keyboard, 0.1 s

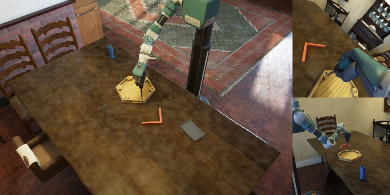R -55 1069 1154, 3 100 -9, -53 -6 -85, 25, tips 16 26 124, 24 64 125, 7 68 125, -10 43 56, -22 42 51. Base. Camera 2011, -1 72 69, 100 2 0

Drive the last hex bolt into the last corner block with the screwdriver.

> f1 x15
